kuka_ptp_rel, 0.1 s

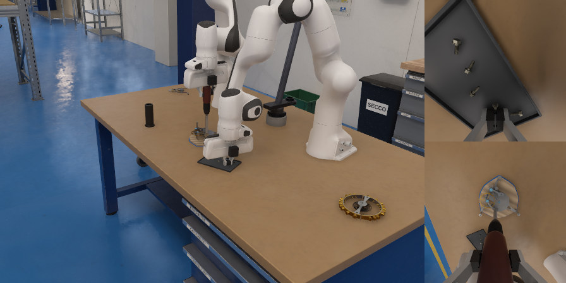R joints 10 4 35 132 -2 45 -43, 423 11 225, -1 1 -100, -100 0 1, 35. L joints 29 25 -9 147 24 9 79, 475 245 15, 0 0 -100, -99 15 0, 2. Camera 1313 1358 713, -52 -76 -40, -83 56 2

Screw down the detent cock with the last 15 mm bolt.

R: PTP_REL {A1 0.00, A2 0.02, A3 0.00, A4 0.05, A5 -0.02, A6 -0.07, A7 0.01}
R: GRIP(0.0)
L: GRIP(0.0)
